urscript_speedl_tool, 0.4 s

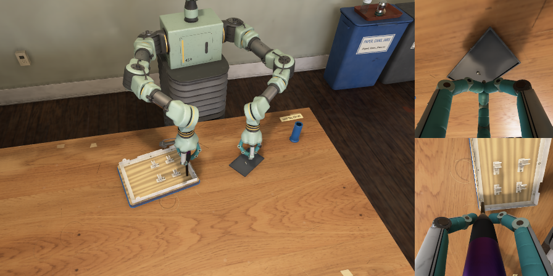R -67 989 813, -2 100 2, 19 -2 98, 24, tips 0 -22 144, 17 8 144, -17 9 144. L 210 1115 932, 0 98 -21, 86 10 50, 0, tips 0 8 132, 7 -4 132, -6 -4 131. Base. Camera 1165, 1 73 68, 100 -2 0

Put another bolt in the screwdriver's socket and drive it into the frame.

speedl(in_tool([-0.013, 0.027, -0.126, 0.00, 0.00, -0.22]), a=5) # right
rq_move(239) # right
set_thumb([0.000, 0.000, 0.000]) # right
set_index([0.000, 0.000, 0.000]) # right
set_middle([0.000, 0.000, 0.000]) # right
speedl(in_tool([0.009, -0.022, -0.103, 0.33, -0.01, 0.94]), a=5) # left
rq_move(255) # left
set_thumb([0.000, 0.000, 0.000]) # left
set_index([0.000, 0.000, 0.000]) # left
set_middle([0.000, 0.000, 0.000]) # left
set_base([0.000, 0.000, 0.000])
